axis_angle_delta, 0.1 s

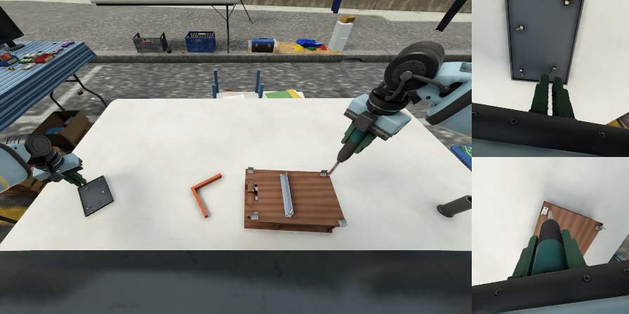R 477 -328 262, 0 -1 -100, -86 -51 1, 33. L 482 598 41, 0 -1 -100, -53 85 -1, 7. Base. Camera 155 0 611, 62 0 -78, 0 -100 0

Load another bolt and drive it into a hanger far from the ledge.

right position: 0.9 -0.2 1.0; gripper: 0.0
left position: 0.0 0.0 0.0; gripper: 0.9
base: 0.0 0.0 0.0
